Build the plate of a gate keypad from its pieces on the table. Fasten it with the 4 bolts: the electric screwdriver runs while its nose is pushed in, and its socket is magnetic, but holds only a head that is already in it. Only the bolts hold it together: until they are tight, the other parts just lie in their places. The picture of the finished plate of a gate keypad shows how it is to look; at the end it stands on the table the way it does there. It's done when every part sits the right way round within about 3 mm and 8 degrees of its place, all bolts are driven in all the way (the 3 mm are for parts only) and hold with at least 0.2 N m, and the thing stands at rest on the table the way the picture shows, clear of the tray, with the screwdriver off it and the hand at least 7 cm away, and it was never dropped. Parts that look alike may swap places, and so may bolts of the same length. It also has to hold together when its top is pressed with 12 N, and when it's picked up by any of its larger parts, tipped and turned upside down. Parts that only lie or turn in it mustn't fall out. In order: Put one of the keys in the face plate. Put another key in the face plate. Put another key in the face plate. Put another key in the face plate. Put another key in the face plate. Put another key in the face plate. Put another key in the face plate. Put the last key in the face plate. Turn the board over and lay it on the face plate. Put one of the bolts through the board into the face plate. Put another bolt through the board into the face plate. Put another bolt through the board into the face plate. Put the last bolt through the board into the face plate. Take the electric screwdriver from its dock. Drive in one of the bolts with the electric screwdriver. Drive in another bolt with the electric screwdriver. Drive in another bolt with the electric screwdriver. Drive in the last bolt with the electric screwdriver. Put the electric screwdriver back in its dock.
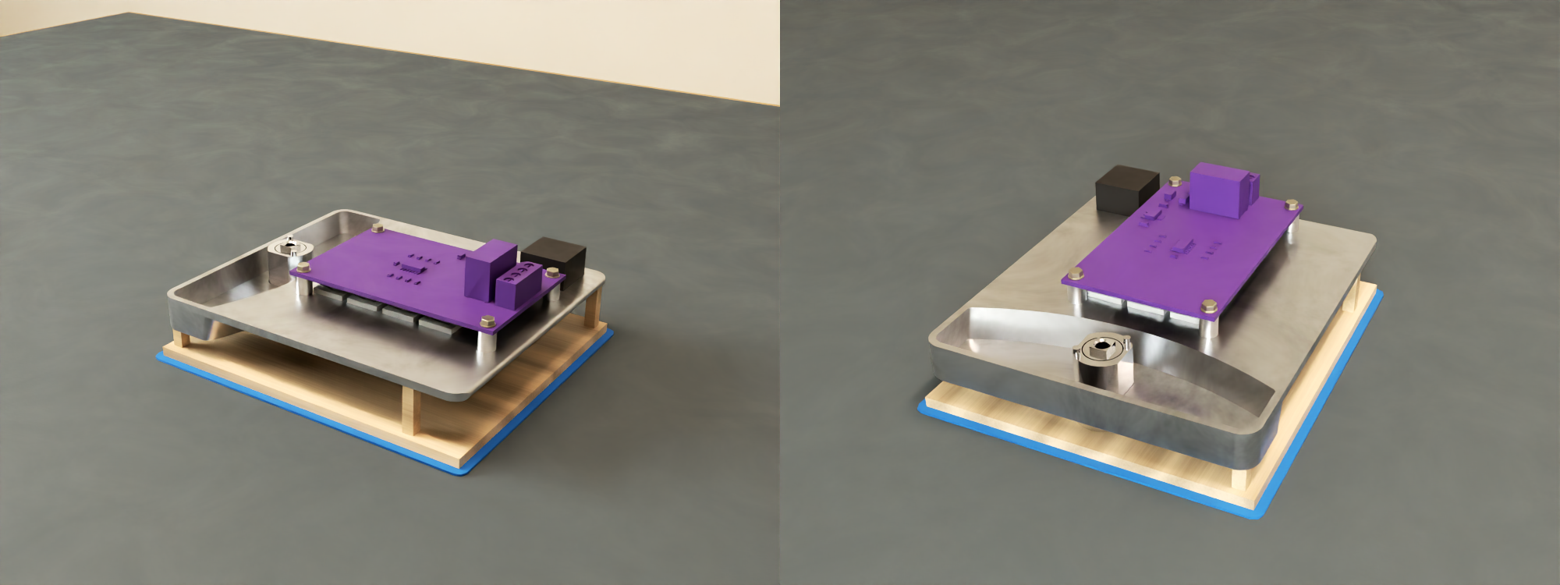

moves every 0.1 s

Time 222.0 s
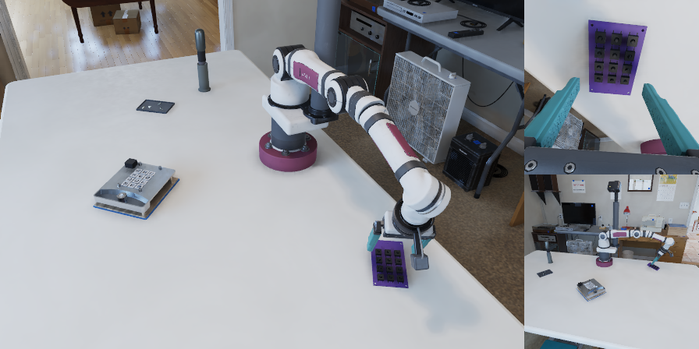C534 R569660419504591540400500510080

R500503499
R500510498
R499516499
R499520501
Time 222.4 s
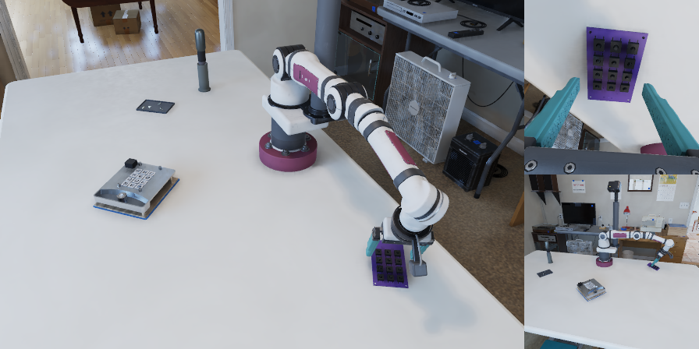C534 R569665418504591541400500510080

R499521502500501500500
R500517502
R501511502
R501505502
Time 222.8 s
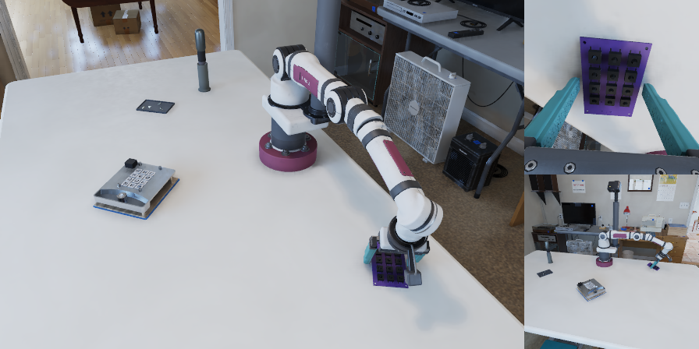C534 R569671419504591541401500511080

hold
hold
R500500499500500500483
hold
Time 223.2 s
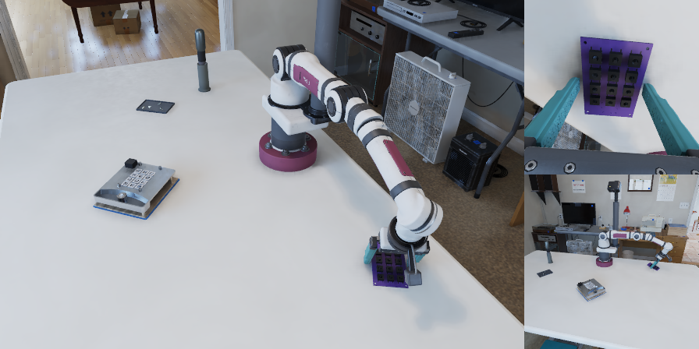C534 R569671419504591541401500511080

hold
hold
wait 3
R500500500500500500490
hold
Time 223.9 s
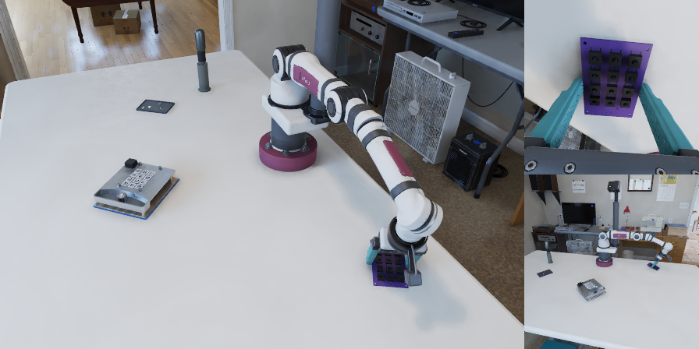C534 R569671419504591541401500511070

hold
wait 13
R500495501
R500488501499499499500
R499482500496496496500
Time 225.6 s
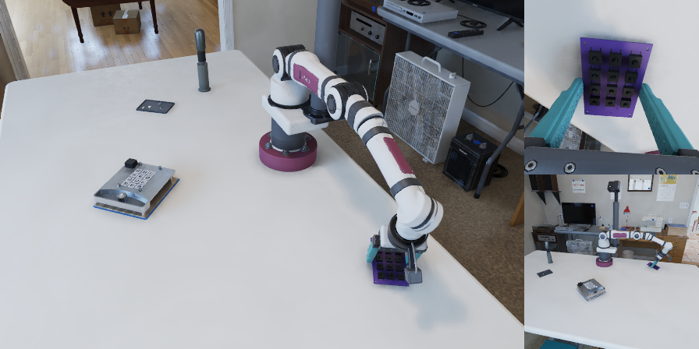C534 R569669420504592540401500510070

R498479500492492493500
R496477500488489489500
R495477500485486487500
R491478500484485485500
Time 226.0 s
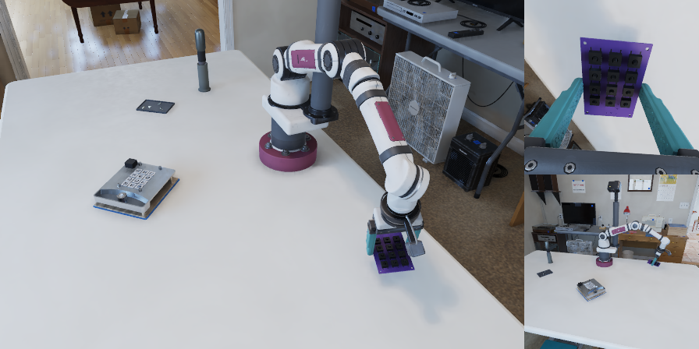C534 R568660419513596526401515494070

R487481500484484485500
R484486500484484485500
R482491499484484485500
R481494499485485486500
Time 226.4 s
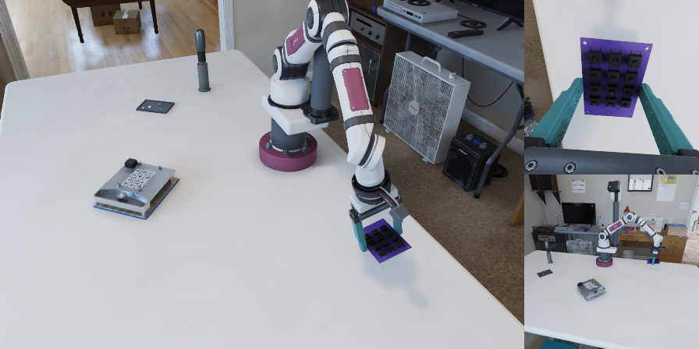C534 R562654419531595508411532467070

R483497500485486487500
R485498500486487488500
R485499500487487488500
R485499500488488489500
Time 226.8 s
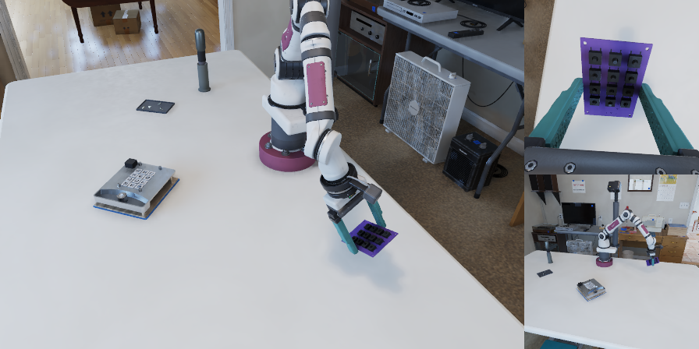C534 R556653419547588497426538445070

R486499500488488489500
R486499499488488489500
R485500499488488489500
R485500499487487488500
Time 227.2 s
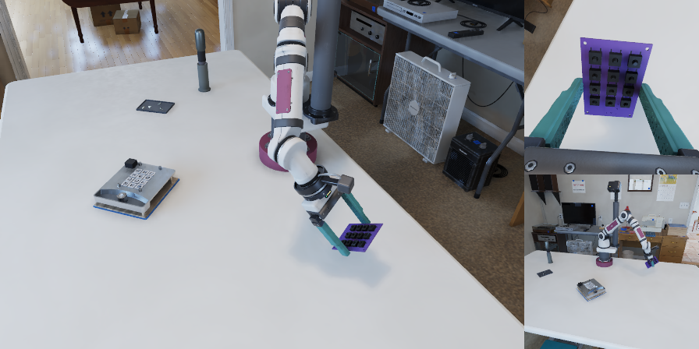C534 R550653418561579492442537427070

R484500499486486487500
R482499499485486486500
R481498499484485486500
R479498499483484485500
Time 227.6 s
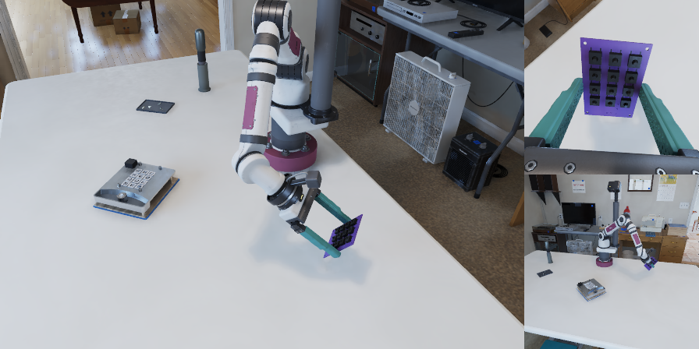C534 R543652418577563491465529411070

R478500499483484485500
R477503500483484484500
R476506500483484484500
R480510500486487487500
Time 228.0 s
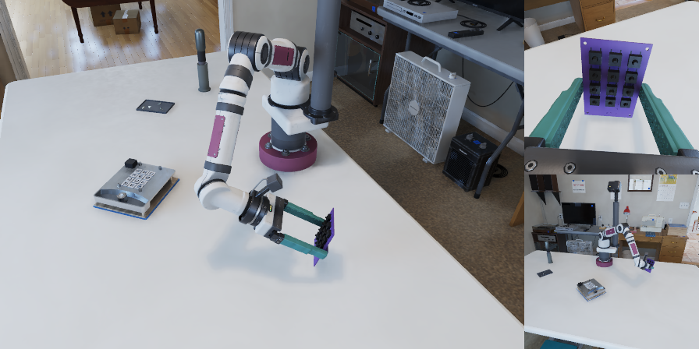C534 R533653418591542498492511401070

R487513500490491491500
R494511500494495495500
R498506500497498498500
hold
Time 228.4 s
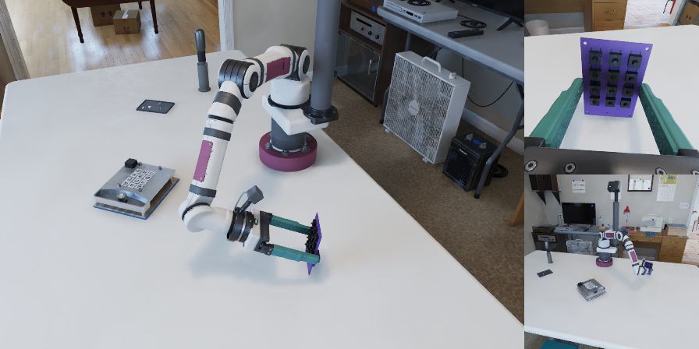C534 R529657418594534502502501400070

hold
hold
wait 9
R500501500
R500504499500500499500
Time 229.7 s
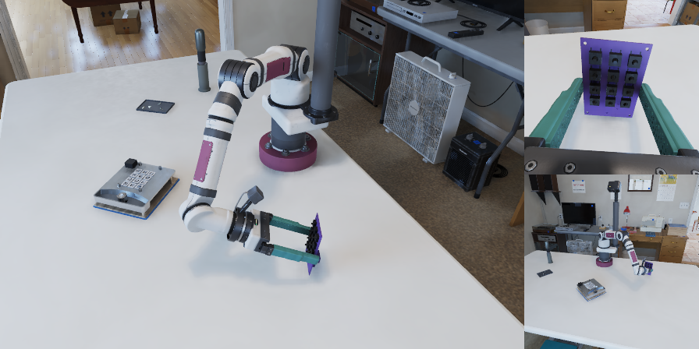C534 R529657418594534502502501400070

R500507499
R500508500
R500507500
R500505500
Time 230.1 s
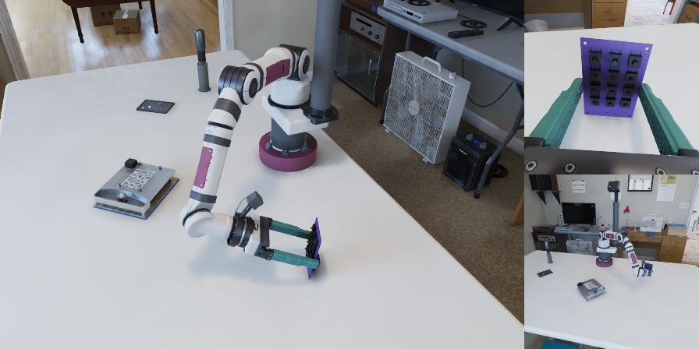C534 R530660418594533502502501400070

R500503500
hold
R500502500500500500514
hold
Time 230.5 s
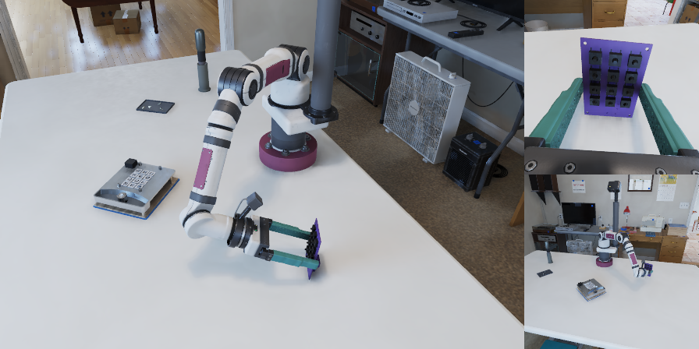C534 R529661418595533502502501400070

hold
hold
hold
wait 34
R499499500
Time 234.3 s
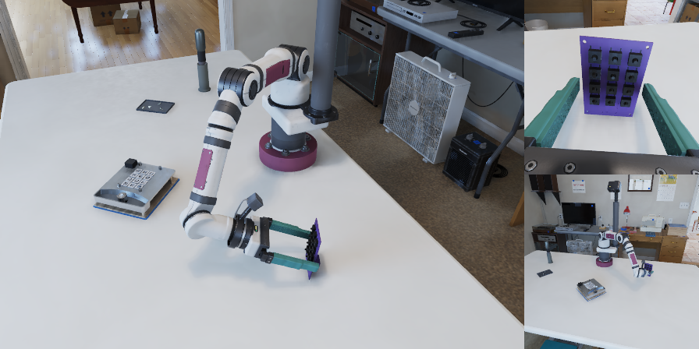C534 R530661418594533502502501400080

R497498501
R493497501
R490495500
R488493499
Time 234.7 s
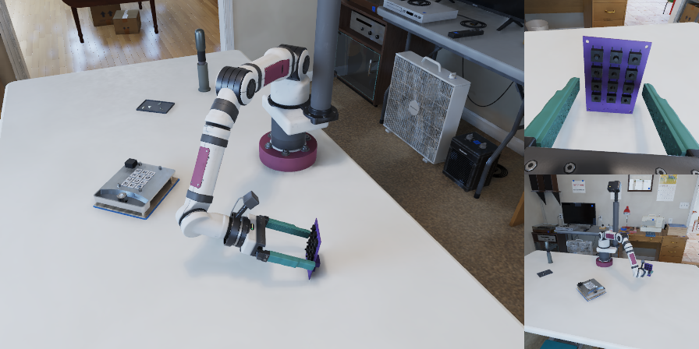C534 R527660418594533502502501400080

R487488499
R487482498500500502500
R490473499500500509500
R495469500499500516500
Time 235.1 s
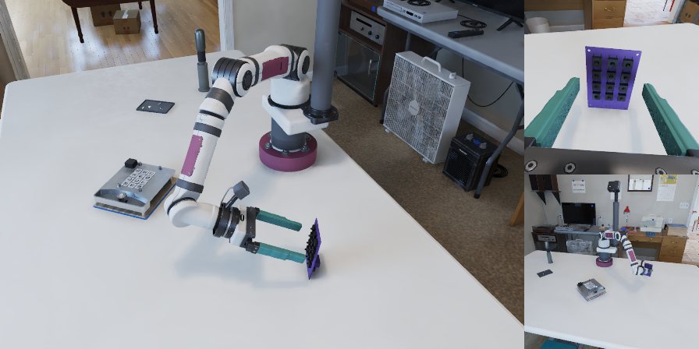C534 R522653417593538502502501400080

R499469500499500522500
R502473500500500526500
R503476500500500528500
R505479500500499528500
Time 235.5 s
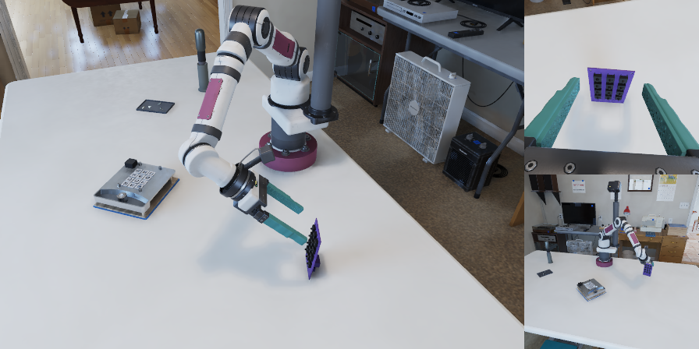C534 R522641417574567501501500400080

R506481500500499528500
R506482500500499528500
R505482500500500528500
R505481500500500528500
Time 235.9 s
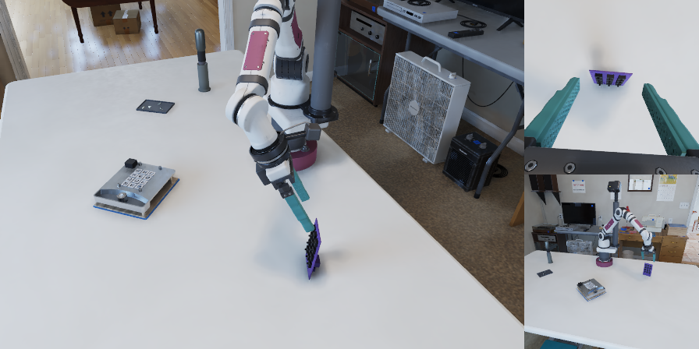C534 R524634417542591501501500400080

R506482500500500528500
R508485499500500528500
R511491500500500528500
R512498500500500528500
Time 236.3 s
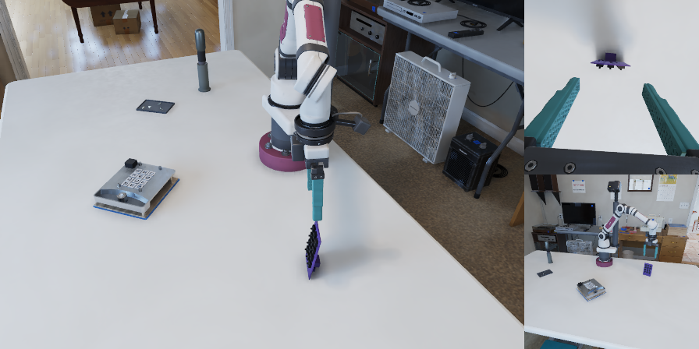C534 R527628417503600500501500400080

R511508500500500528500
R509515500500500528500
R507519501499500528500
R506520501499500528500
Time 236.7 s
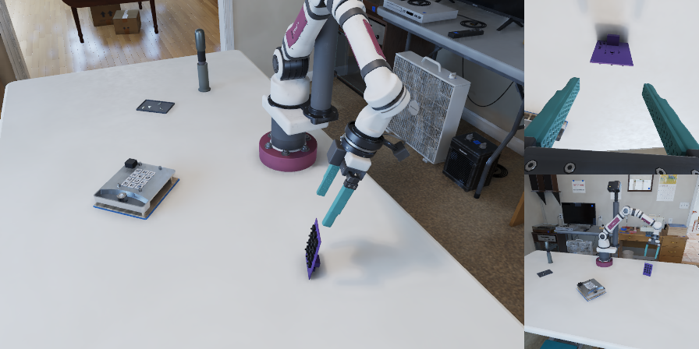C534 R531633417464593500501500400080

R506520502499499528500
R506521502499499528500
R506524501499500528500
R506526500500500526500
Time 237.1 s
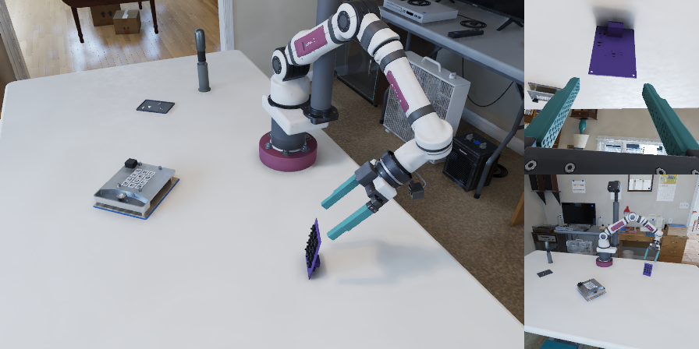C534 R533641418430572499501499400080

R505528499500500521500
R504528499500499514500
R503525499500499507500
R502518499
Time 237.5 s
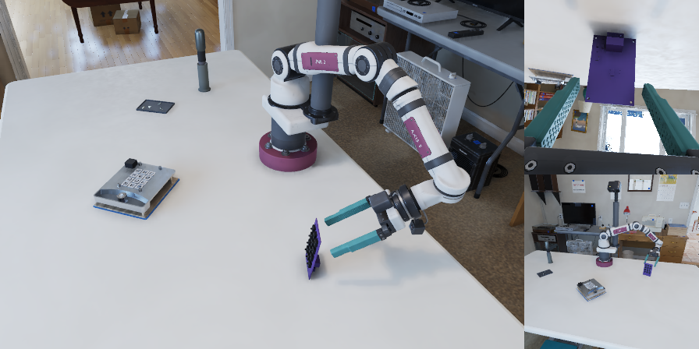C534 R535652418416554499501500400080

R501509499
hold
hold
R500500500
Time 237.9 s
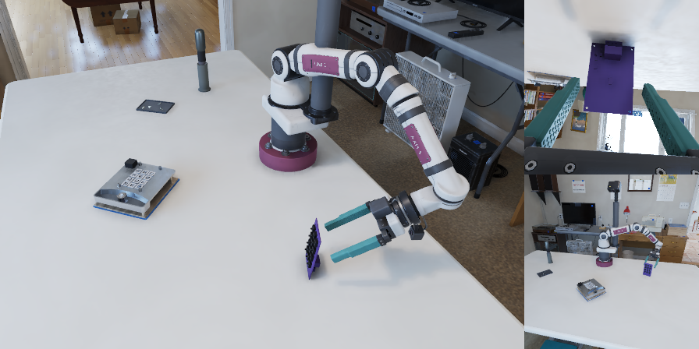C534 R535654418416554498502500400080

hold
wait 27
R499501500
R495503500499501501500
R490506500
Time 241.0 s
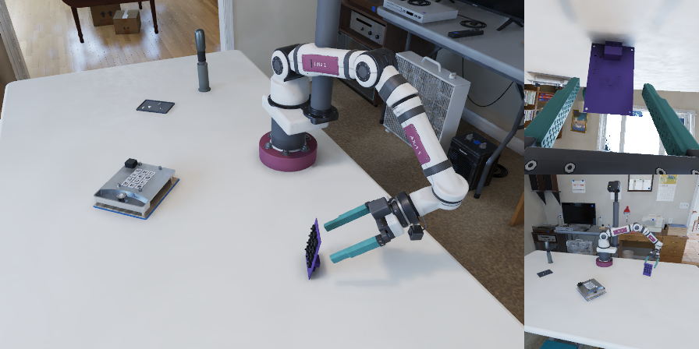C534 R535655418416554499501499400080

R485509500500502501500
R481511500
R483510500
R489508500
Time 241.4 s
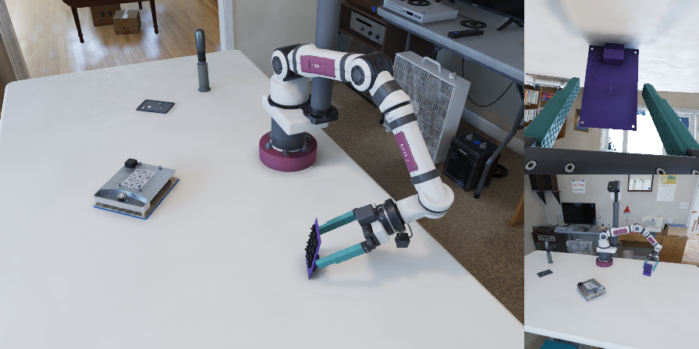C534 R528659418415553500500499400080

R494505500
hold
hold
R501499500500500500483
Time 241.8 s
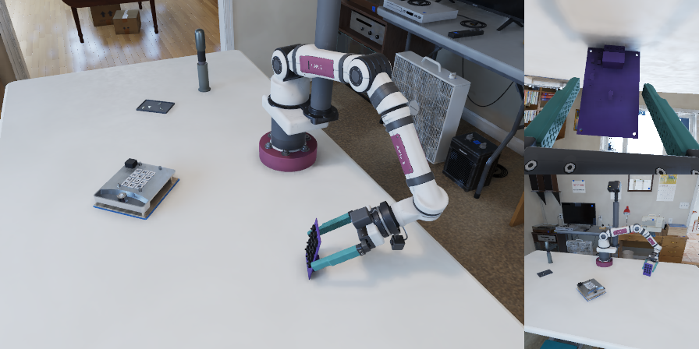C534 R526660418415553500500499400080

hold
R500500500
hold
hold
hold
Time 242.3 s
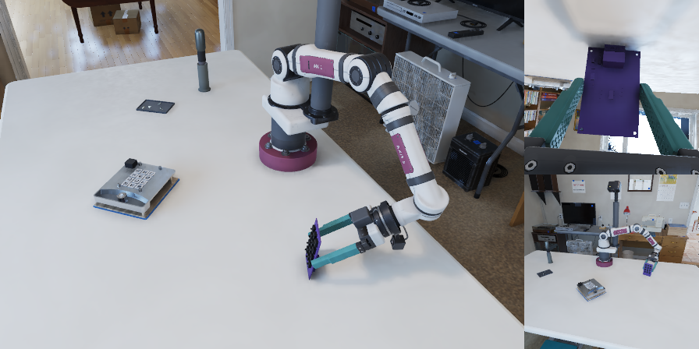C534 R527660418416553500500499400070

R500500500500500500490
hold
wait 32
R499495500
R497487501501499499500
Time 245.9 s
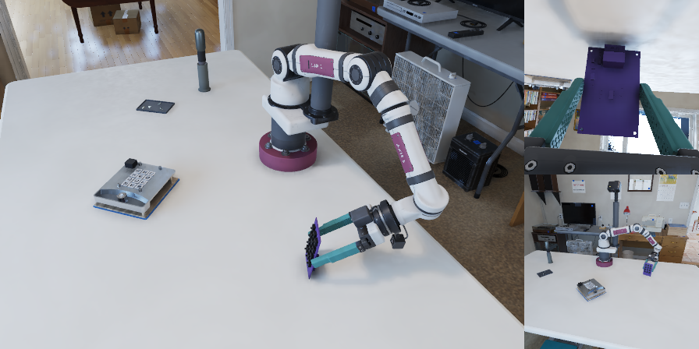C534 R526659418416554500500499400070

R491479506502498497500
R483476512504496494500
R472479519507495491500
R462485525510493488500
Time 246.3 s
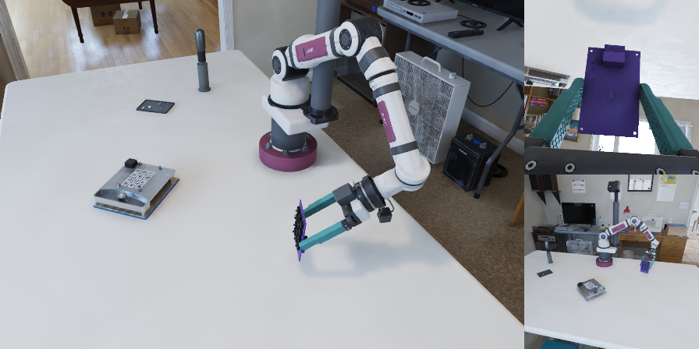C534 R518650423422562498507506400070

R455491530512492485500
R454495533513491483500
R454498535514490482500
R454500535514489481500
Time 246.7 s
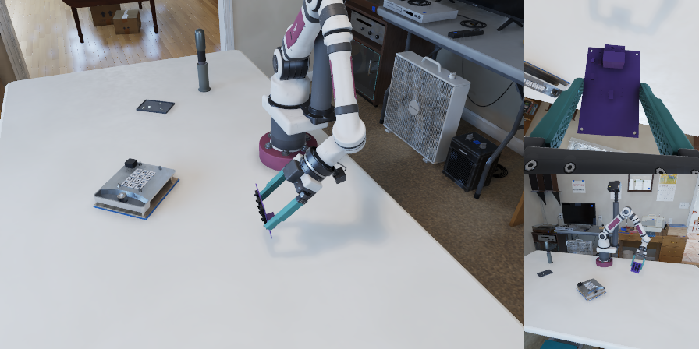C534 R499649436439580500525520405070

R456501532514489482500
R459500528513490483500
R463500525512491485500
R467501523511491487500
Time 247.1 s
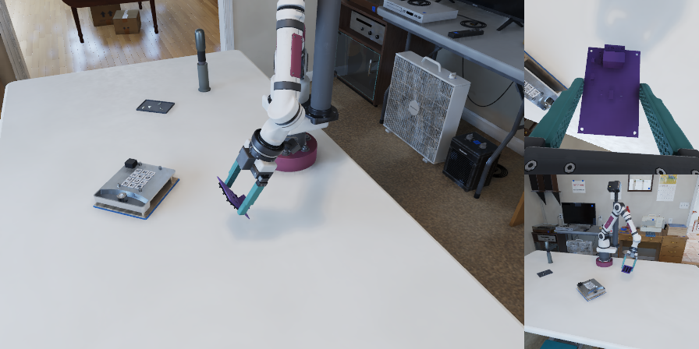C534 R483649447460591508544527414070

R470501520510492488500
R471500519510492488500
R472499518509492488500
R472499518509492488500
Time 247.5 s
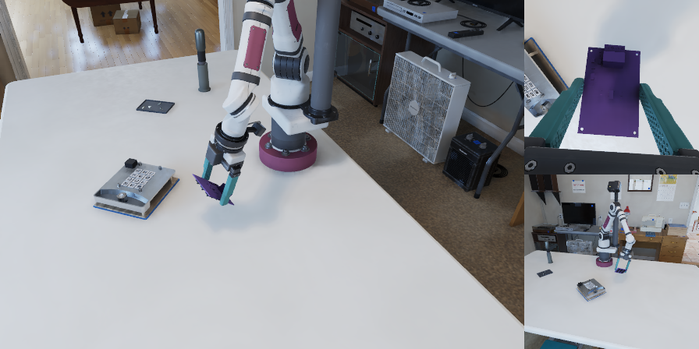C534 R472649455475596516559528424070

R472500519510492488500
R471500520510492488500
R469501521511492487500
R466502522511491486500
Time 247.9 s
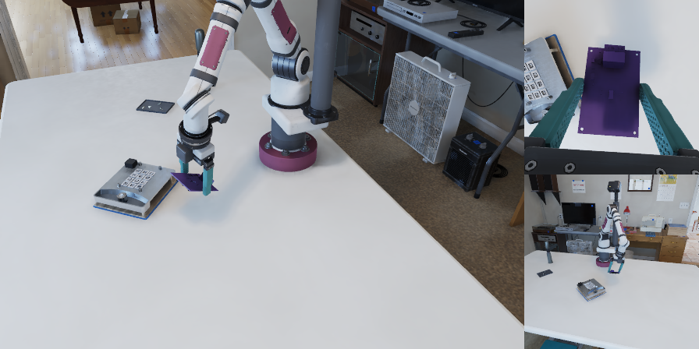C534 R460650463491596528572525435070

R463502524512490485500
R460501526512489484500
R458502529513489484500
R457503531513489484500
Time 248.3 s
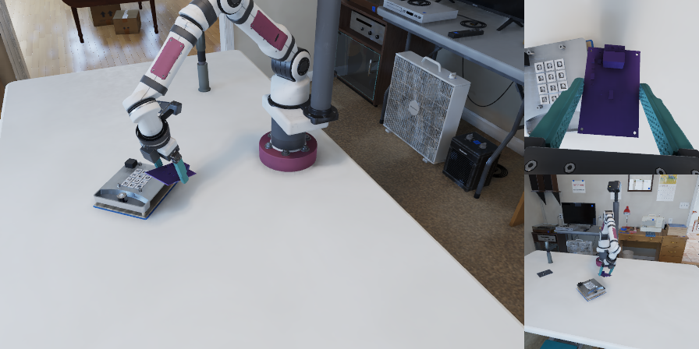C534 R444650474508590543585516450070

R455503531513490485500
R453503531512490486500
R457506528510491488500
R464511524508493490500
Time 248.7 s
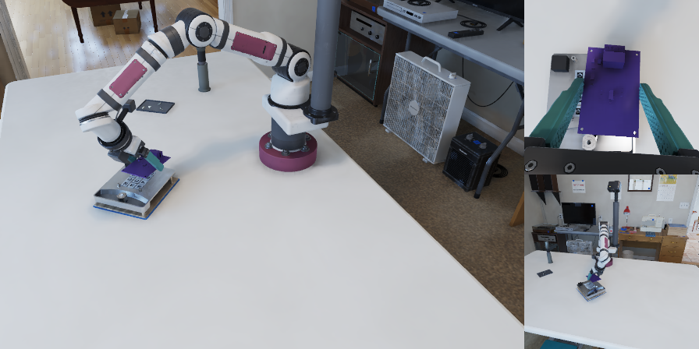C534 R426652486519580557593504463070

R474514517506494493500
R484516510505496496500
R492513504503497498500
R497507501
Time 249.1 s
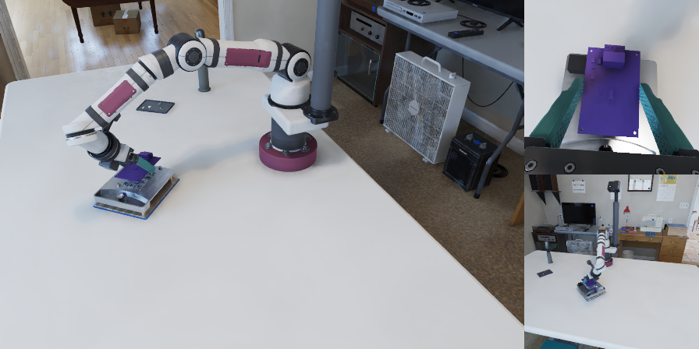C534 R420657489521575563595500468070

hold
hold
R500500500
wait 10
R500503500499500501500
R500507499499501503500
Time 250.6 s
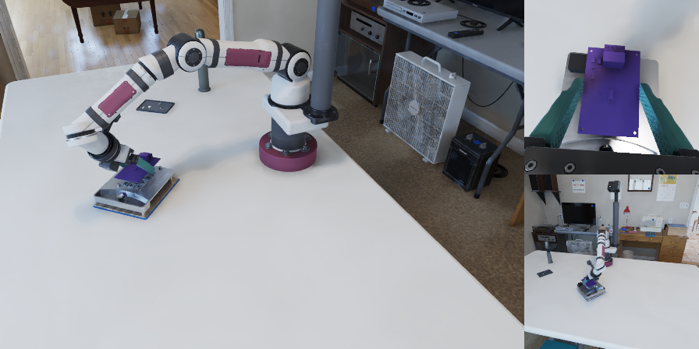C534 R420658489520576562595501468070

R500508499
R500508500499500501500
R501506500
R501504500
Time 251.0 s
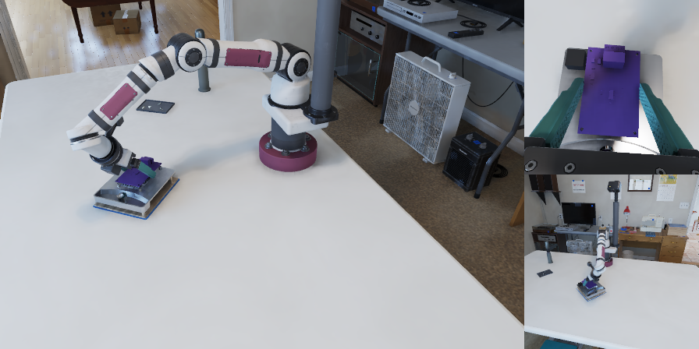C534 R420661489519577561595502468070

R501503500
hold
R500502500
R500502499
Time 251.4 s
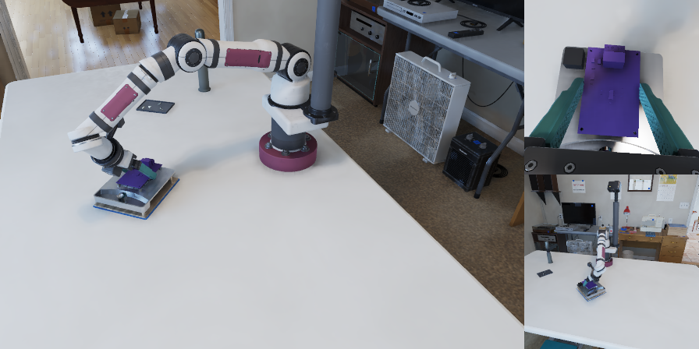C534 R421662489519577561595502467070

hold
R500503500
hold
hold
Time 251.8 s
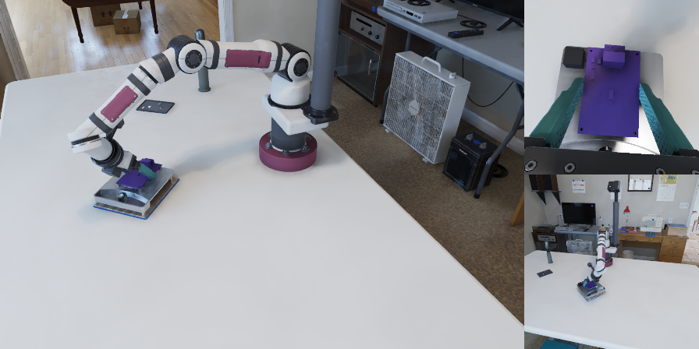C534 R421662489519576562595502468070

hold
hold
hold
hold
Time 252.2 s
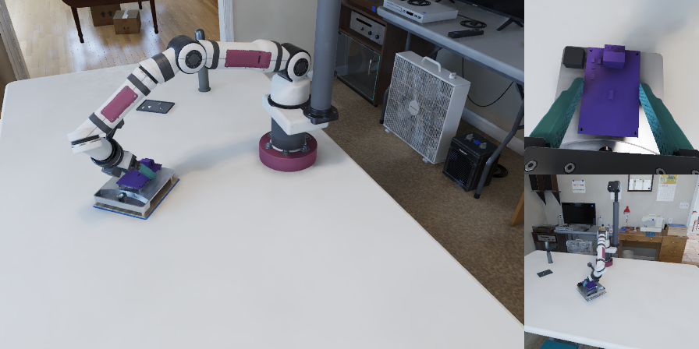C534 R421662489519576562595502468070

hold
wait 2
R500502500
hold
R501502501
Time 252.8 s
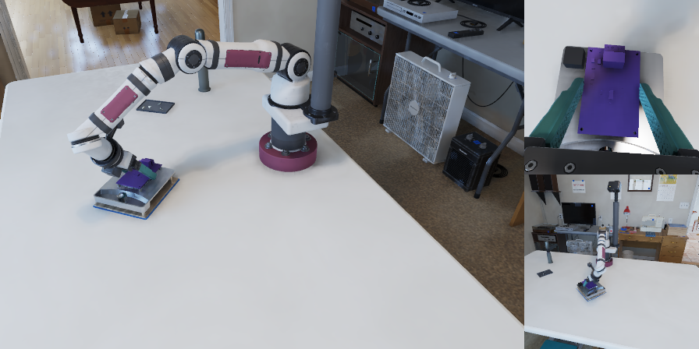C534 R421662489519576562595502468070

R501502500
R501502499
R500501499
R500502499
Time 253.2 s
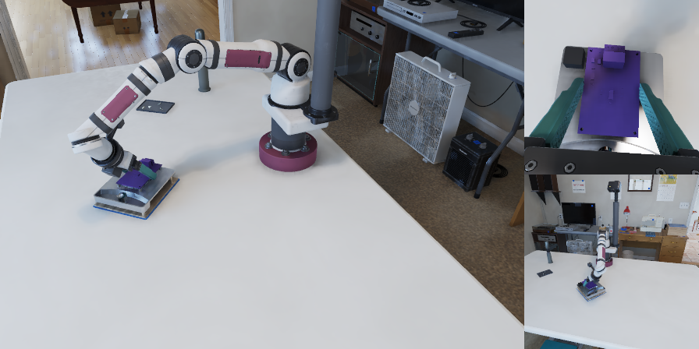C534 R421662489519576562595503468070

R499502499
hold
R498501501
R500500500
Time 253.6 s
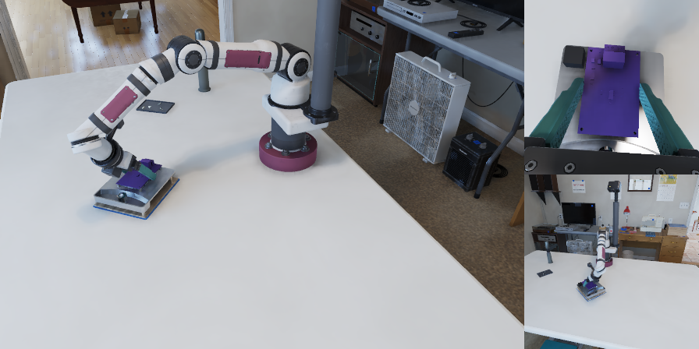C534 R421662489519577561595502468070

R500501499500500501500
hold
R500501499
R500502500
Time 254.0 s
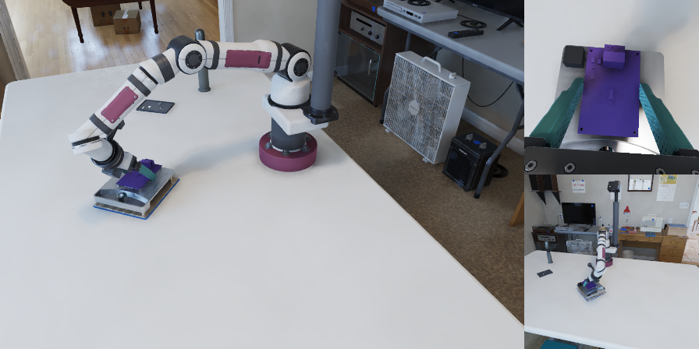C534 R421663489519576562595503468070

hold
R500503500
R500503500499500501500
R500502499
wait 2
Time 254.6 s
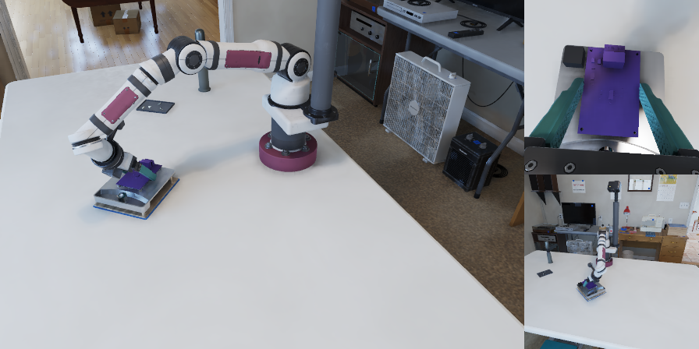C534 R421663489519576562595503468070

R500501500
hold
R500502500500501500500
hold
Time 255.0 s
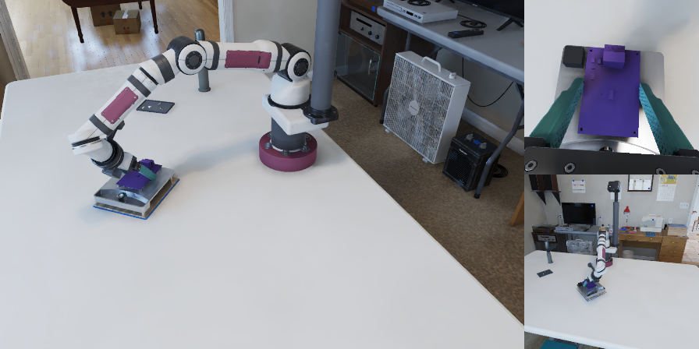C534 R421663489519576562594503467070

hold
R500501500
R501501500
R501501499
R501502499
R500502498
R499502499
hold
R500501500499500501500
